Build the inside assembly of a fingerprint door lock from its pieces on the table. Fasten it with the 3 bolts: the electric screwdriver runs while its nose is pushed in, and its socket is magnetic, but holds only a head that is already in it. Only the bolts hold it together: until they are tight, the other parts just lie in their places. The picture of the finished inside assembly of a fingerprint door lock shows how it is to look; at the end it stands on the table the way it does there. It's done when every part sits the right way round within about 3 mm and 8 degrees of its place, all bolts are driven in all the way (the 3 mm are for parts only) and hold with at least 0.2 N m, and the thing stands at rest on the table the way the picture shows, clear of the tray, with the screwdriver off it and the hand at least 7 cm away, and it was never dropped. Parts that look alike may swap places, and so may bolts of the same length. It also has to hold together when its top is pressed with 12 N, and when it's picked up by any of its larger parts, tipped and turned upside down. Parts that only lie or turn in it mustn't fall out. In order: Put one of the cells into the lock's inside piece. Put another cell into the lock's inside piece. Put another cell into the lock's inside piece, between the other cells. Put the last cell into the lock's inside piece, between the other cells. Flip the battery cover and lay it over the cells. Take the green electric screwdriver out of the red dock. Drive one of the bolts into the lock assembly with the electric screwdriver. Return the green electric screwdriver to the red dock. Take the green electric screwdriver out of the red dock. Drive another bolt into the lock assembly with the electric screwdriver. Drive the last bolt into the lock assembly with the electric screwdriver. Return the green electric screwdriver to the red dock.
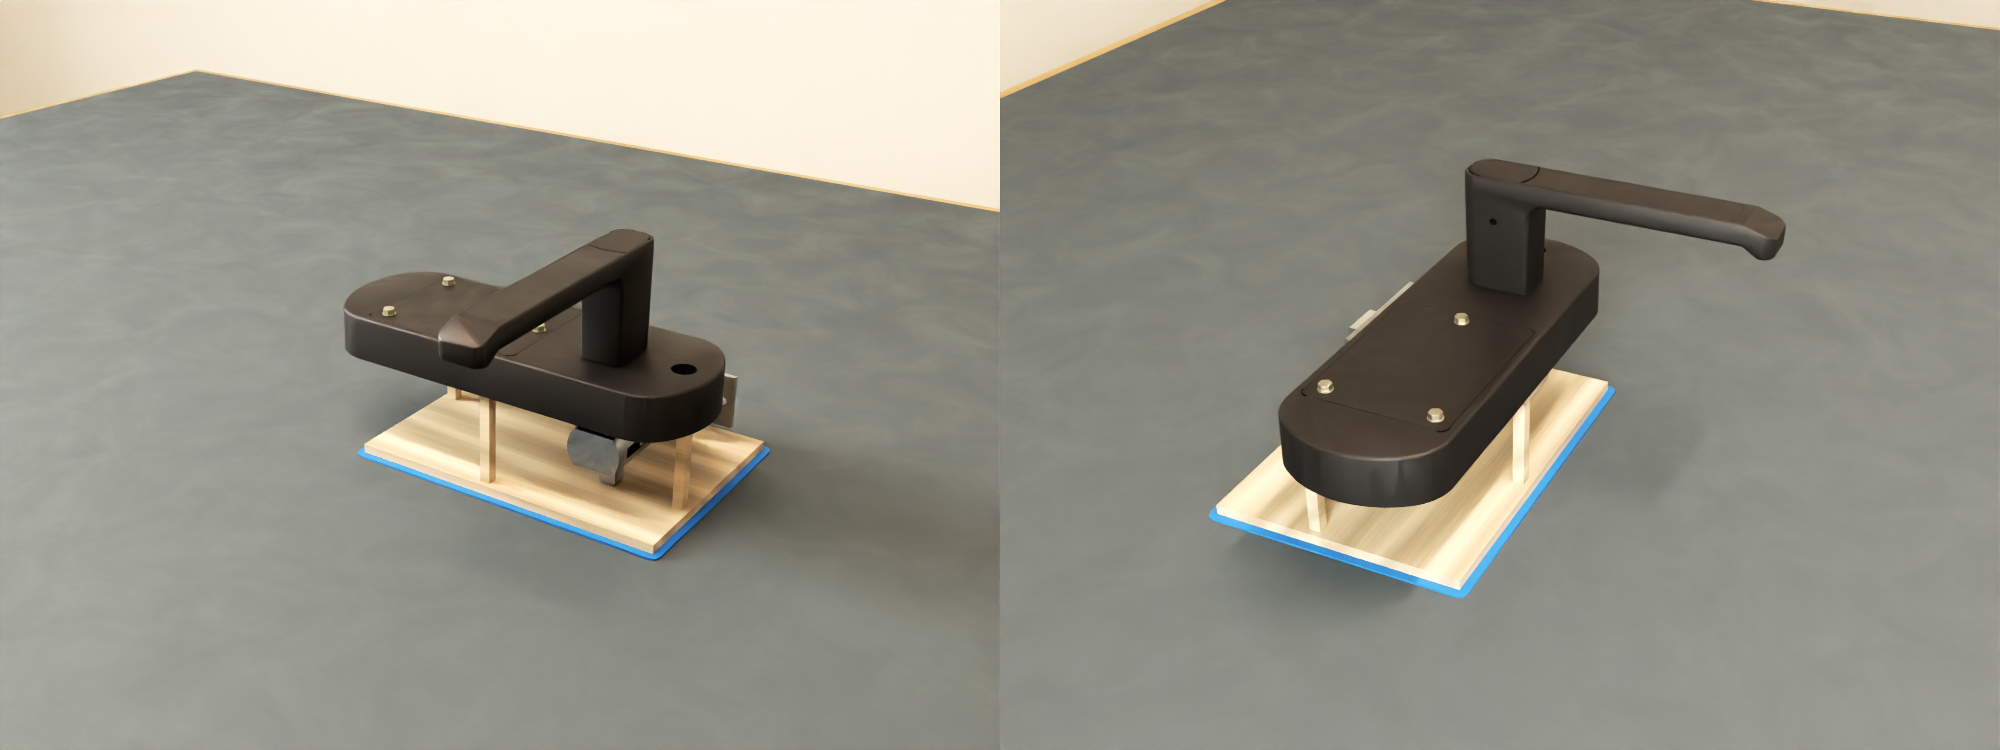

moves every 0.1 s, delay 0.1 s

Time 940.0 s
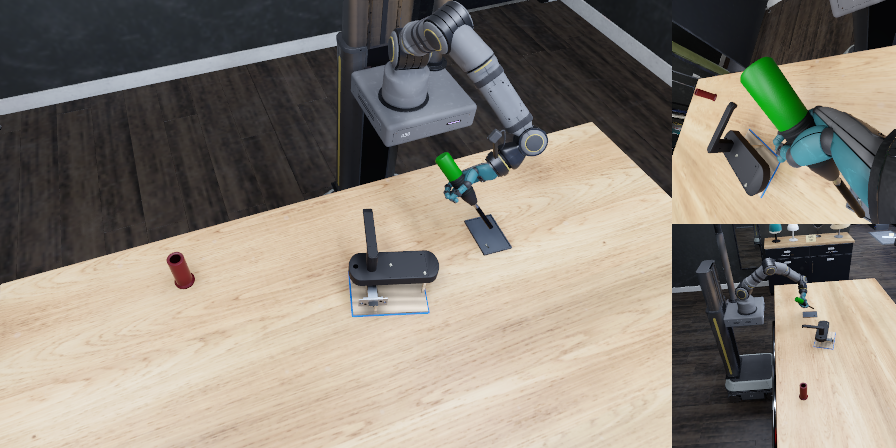C552 R571721444438523425456569558000t513542600i520547602m504533600e563649505

R507528520497513493500
R504524513499508495500
R502517507500504497500
R501511502
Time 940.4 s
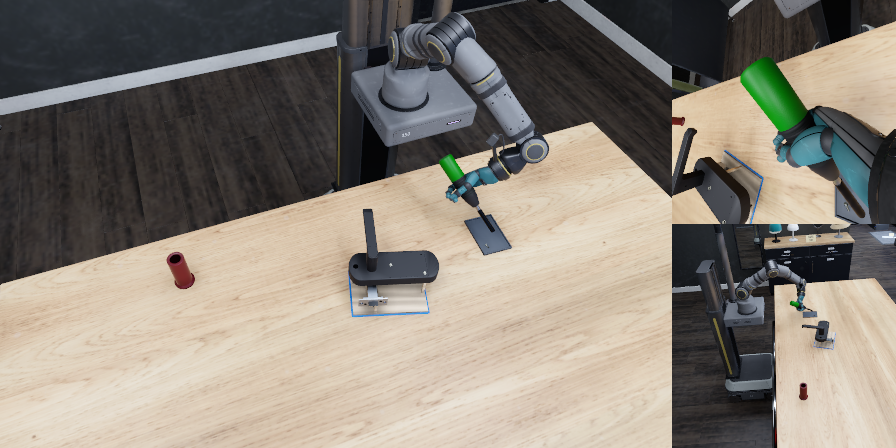C552 R574731452427526436474575560000t513542600i520547602m504533600e565653501

hold
R500502500
hold
hold
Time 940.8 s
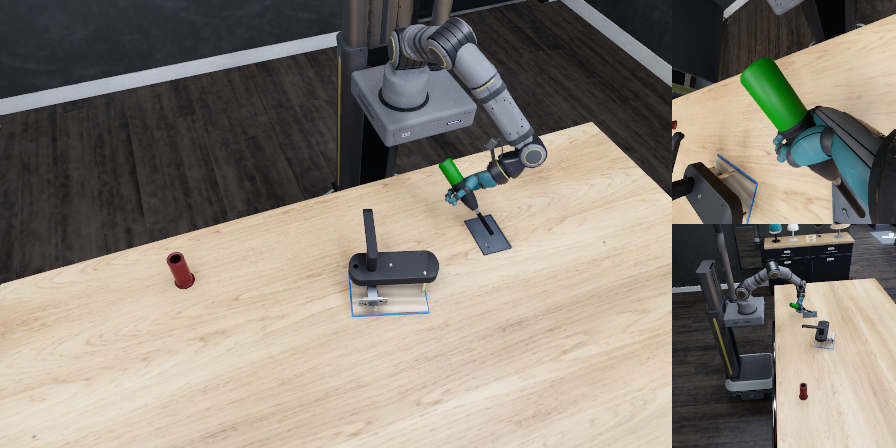C552 R574734453427527437475576561000t513542600i520547602m504533600e565655500

Rm501502503
hold
Ri498493497m501503503
Rm501505504
Rt492511494
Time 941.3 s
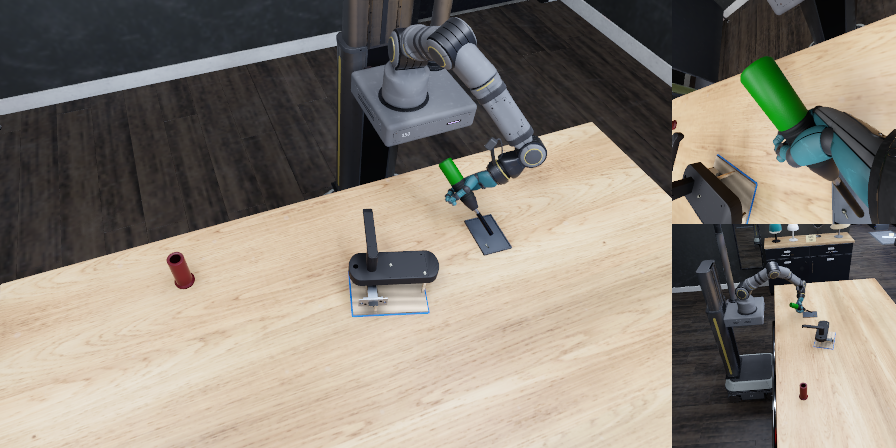C552 R574734453427527437475576561000t514542601i519548602m504533601e565655500

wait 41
Ri499494498
hold
hold
Ri499493497
hold
hold
hold
hold
hold
hold
hold
hold
hold
hold
hold
hold
hold
hold
hold
hold
hold
hold
hold
hold
hold
hold
hold
hold
hold
hold
hold
hold
hold
hold
hold
hold
hold
hold
hold
hold
hold
hold
hold
Ri499494498
hold
hold
R497500499500501499500
R495501497500502499500
R492502495500503500500
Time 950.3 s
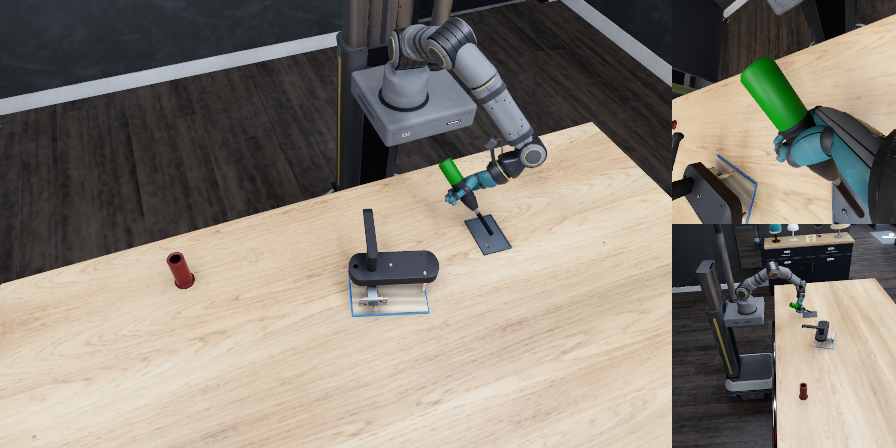C552 R574734453427527437476576561000t513542600i519548602m504533601e565655500

R490503494501504500500
R491505495
R493506497501503499500
R496506500
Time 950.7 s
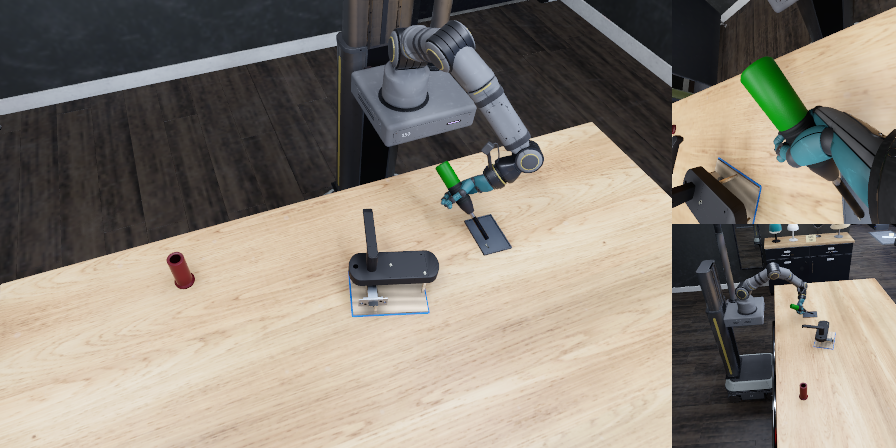C552 R571736451424527441478575562000t513542600i519548602m504533601e564656499

R497506501
R498505502500500500500
R498504502
hold
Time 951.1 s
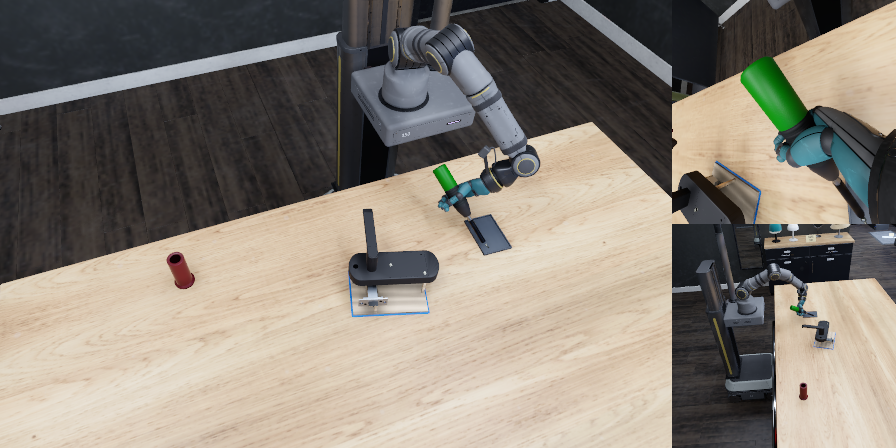C552 R570738451423527442479576562000t513542600i519548602m504533601e564657498

hold
hold
R500499500
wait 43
R501498499502501499500
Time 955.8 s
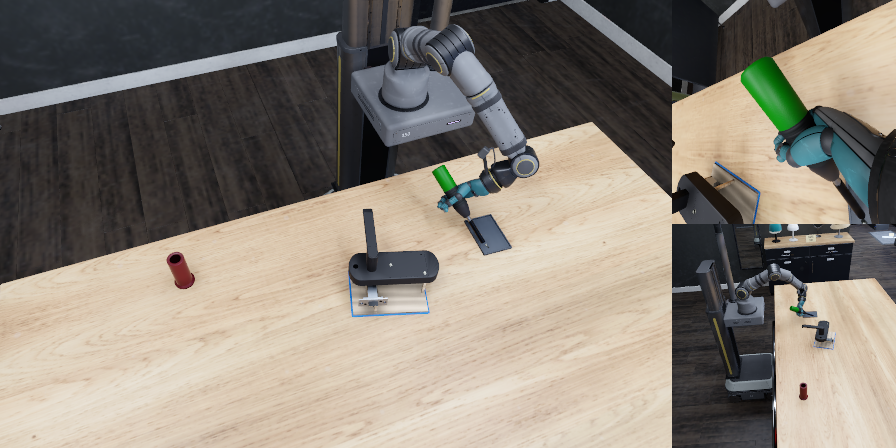C552 R570739451423526441479576562000t513542600i519548602m504533601e564658498

R502496497504502499500
R503494496505502499500
R504494495505502499500
R504495495
